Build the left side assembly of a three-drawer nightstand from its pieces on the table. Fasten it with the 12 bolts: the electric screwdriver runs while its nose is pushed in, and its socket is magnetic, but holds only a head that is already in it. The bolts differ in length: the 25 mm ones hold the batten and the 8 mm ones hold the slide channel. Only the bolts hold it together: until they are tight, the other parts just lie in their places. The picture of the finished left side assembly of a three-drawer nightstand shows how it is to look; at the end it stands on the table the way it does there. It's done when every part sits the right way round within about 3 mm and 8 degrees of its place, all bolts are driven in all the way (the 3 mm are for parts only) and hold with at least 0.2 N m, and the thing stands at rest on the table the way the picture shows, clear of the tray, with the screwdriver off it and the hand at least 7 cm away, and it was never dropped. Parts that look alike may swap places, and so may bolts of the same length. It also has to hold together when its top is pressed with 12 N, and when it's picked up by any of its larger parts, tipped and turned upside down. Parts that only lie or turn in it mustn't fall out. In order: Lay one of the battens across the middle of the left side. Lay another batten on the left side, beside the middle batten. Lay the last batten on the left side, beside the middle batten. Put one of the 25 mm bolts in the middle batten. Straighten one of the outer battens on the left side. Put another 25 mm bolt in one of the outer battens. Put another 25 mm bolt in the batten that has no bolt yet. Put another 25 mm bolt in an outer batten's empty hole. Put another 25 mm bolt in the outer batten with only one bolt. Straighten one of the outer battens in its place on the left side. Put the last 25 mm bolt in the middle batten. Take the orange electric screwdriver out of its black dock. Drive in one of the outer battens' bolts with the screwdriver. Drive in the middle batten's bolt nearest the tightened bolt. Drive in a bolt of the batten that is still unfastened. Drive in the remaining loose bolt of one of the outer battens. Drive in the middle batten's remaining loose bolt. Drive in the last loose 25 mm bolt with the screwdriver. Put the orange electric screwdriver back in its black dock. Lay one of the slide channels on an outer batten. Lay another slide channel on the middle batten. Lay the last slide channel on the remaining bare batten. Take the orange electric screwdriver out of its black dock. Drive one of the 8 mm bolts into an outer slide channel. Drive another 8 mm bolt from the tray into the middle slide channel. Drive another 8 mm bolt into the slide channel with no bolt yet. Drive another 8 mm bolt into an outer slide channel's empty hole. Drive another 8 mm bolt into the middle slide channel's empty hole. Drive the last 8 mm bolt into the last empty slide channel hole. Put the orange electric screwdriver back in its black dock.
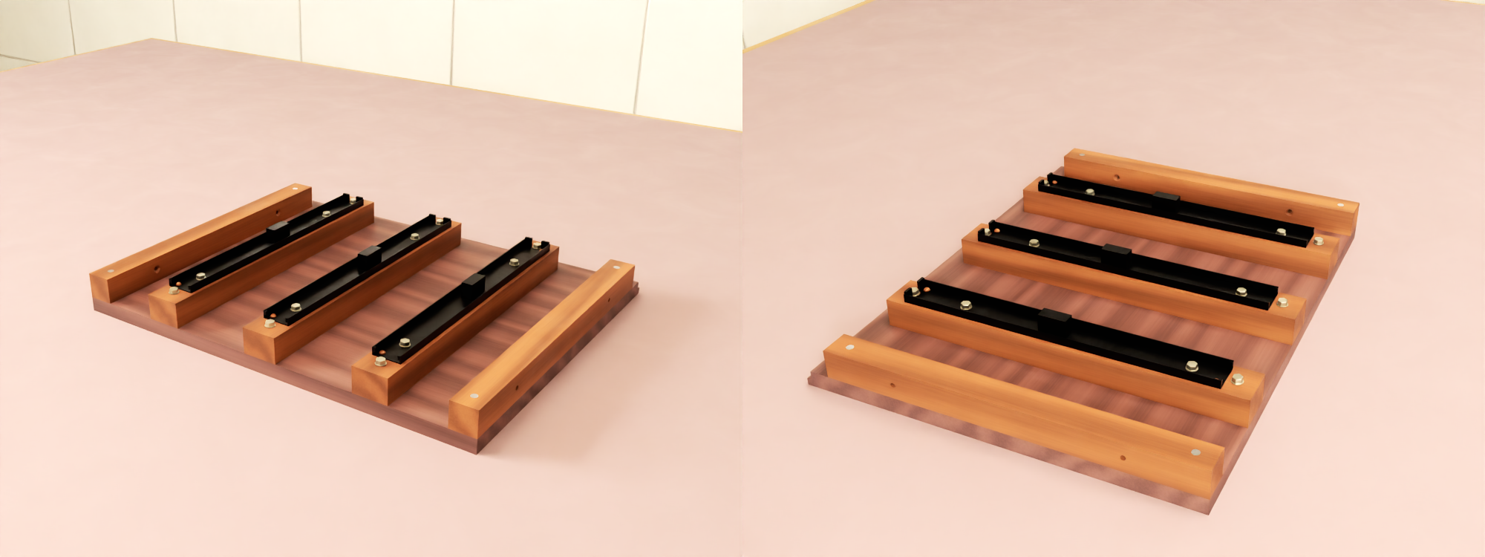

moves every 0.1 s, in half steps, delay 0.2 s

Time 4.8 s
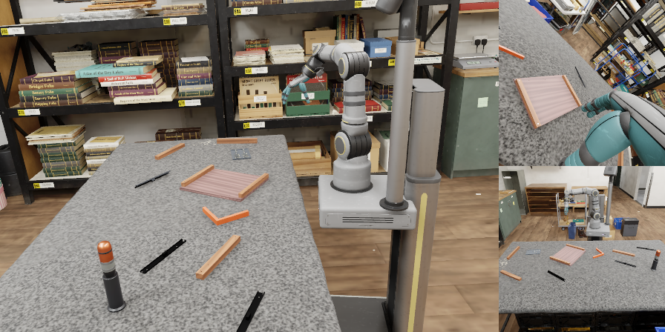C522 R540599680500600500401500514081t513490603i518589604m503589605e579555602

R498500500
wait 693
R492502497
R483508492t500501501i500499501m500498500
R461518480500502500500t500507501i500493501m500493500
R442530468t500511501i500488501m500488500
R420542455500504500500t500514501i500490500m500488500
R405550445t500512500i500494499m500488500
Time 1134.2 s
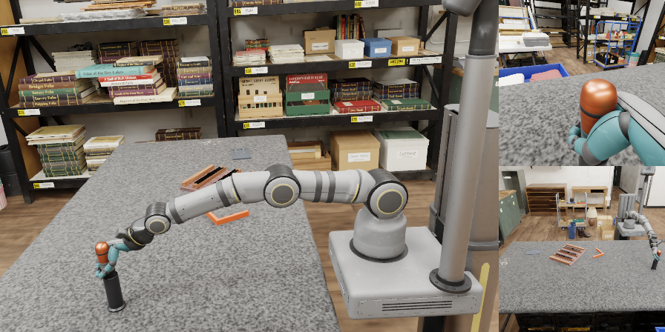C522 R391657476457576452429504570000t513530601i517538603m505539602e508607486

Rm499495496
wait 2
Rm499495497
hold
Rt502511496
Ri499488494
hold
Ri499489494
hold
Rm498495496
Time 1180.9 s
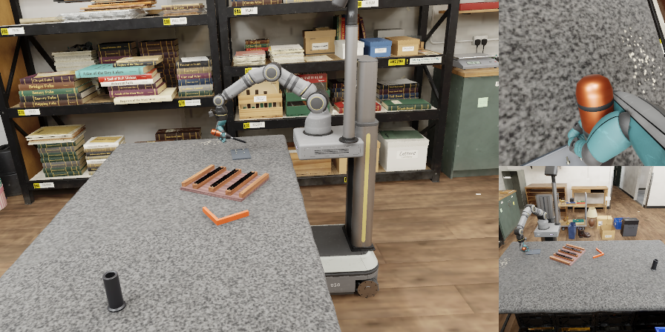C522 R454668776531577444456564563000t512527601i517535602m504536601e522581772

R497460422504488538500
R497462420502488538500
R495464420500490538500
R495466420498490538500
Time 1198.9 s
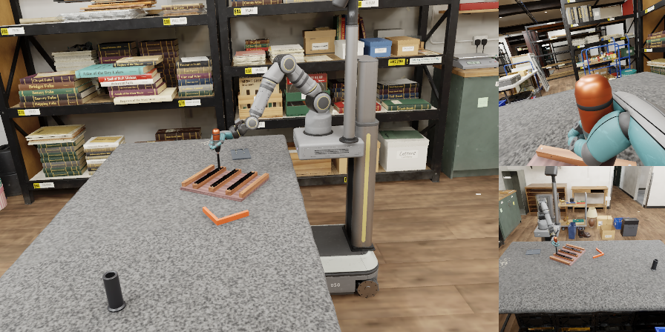C522 R446650698450553431416491554000t513528601i517535603m504536601e533570743

R500508502
hold
hold
hold
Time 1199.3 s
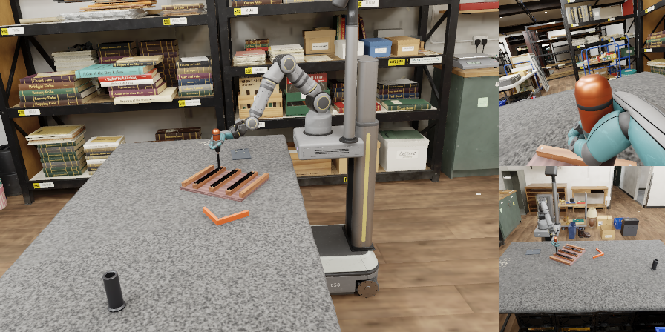C522 R446651698450553431416491554000t513528601i517535603m504536601e533570743

hold
hold
R500508500
hold
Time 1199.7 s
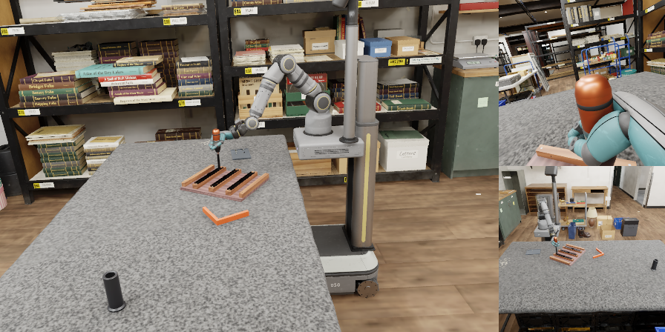C522 R446651698450553431416491554000t513528601i517535603m504536601e533570743

Rt501509497
hold
R500508502t501509498
hold
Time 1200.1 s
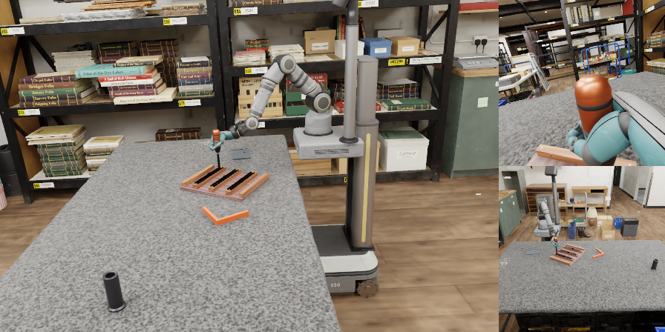C522 R446651698450553431416491554000t513528601i517535603m504536601e533570743

hold
hold
hold
Rt501510497
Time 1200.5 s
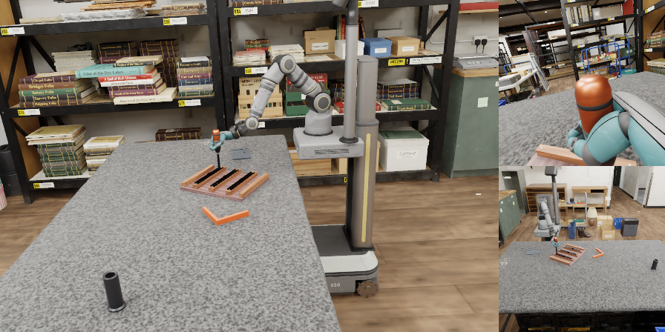C522 R446651698450553431416491554000t512527601i517535603m504536601e533570743

hold
hold
hold
Re486508520
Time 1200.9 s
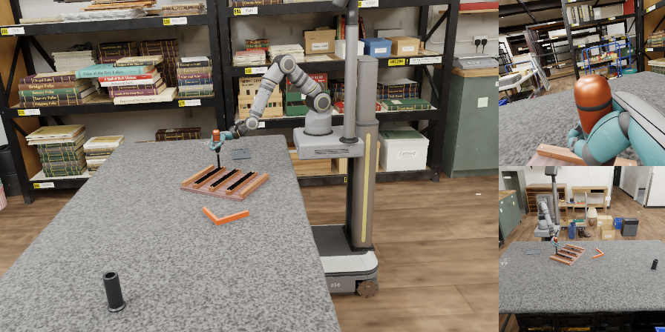C522 R446651698451553431416491553000t512528601i517535603m504536601e533570743

hold
hold
hold
hold
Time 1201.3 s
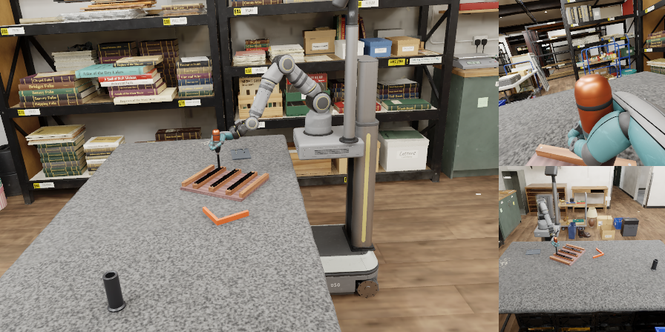C522 R446651699450553431416491554000t512527601i517535603m504536601e532570745

hold
hold
hold
hold
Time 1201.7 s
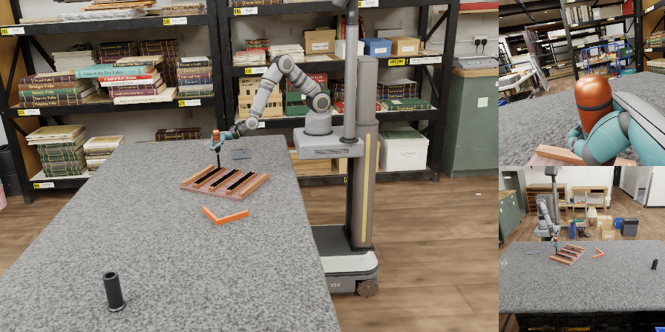C522 R446651698450553431416491554000t512527601i517535603m504536601e532571746

hold
hold
Rt500509498
hold
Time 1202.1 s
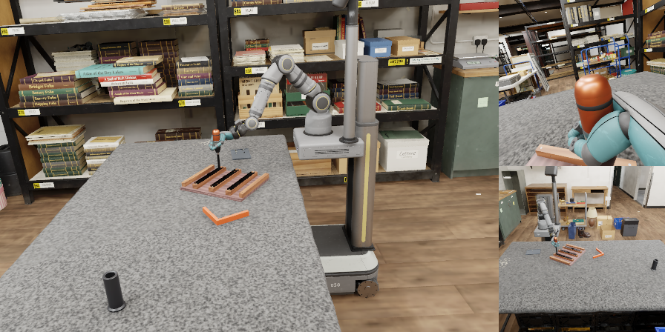C522 R446651698450553431416491554000t512527601i517535603m504536601e532571746

hold
hold
hold
hold
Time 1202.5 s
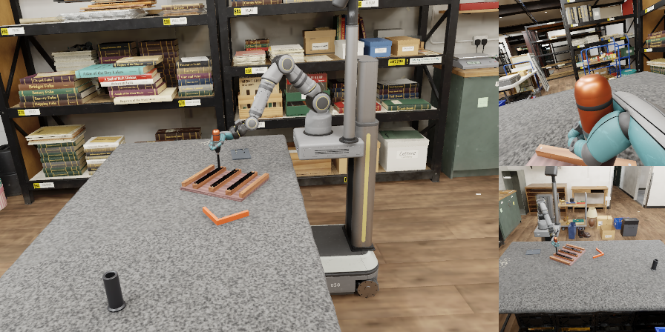C522 R446651698450553431416491554000t512527601i517535602m504536601e532571746

hold
hold
hold
hold
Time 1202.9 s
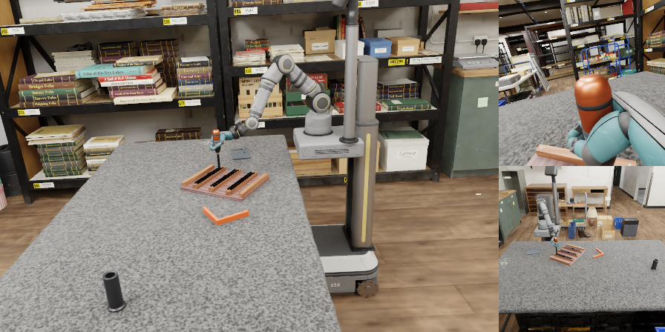C522 R446651698450553431416491554000t512527601i517535602m504536601e532571746

hold
hold
hold
hold
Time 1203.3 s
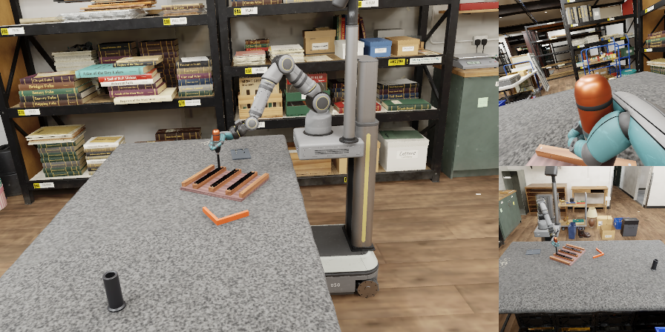C522 R446651698450553431416491554000t512527601i517535602m504536601e532571746

hold
hold
hold
hold
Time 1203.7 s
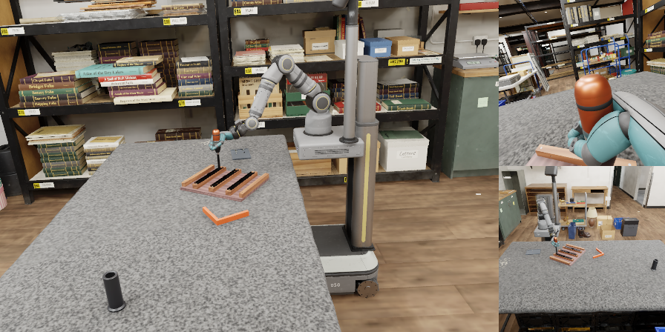C522 R446651698450553431416491554000t512527601i517535602m504536601e532571746

hold
hold
hold
hold
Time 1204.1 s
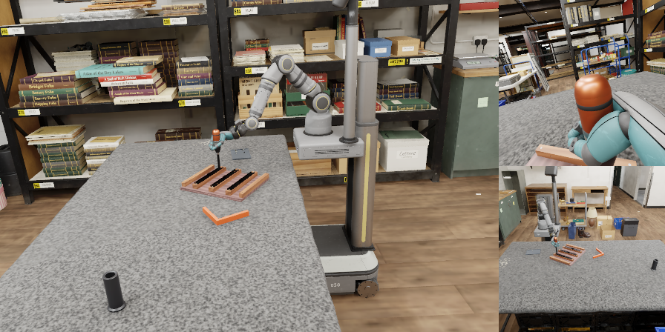C522 R446651698450553431416491554000t512527601i517535602m504536601e532571746

hold
hold
hold
hold
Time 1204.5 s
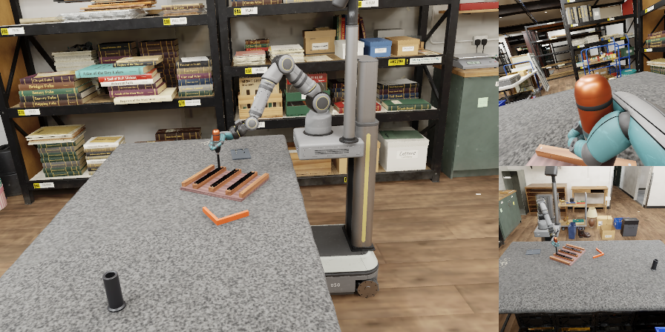C522 R446651698450553431416491554000t512527601i517535602m504536601e532571746

hold
hold
hold
hold
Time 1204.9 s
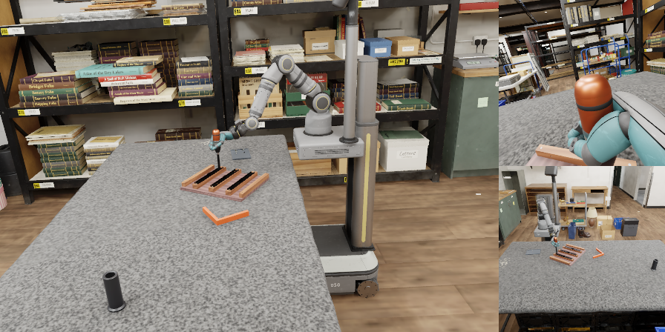C522 R446651698450553431416491554000t512527601i517535602m504536601e532571746

hold
hold
hold
hold
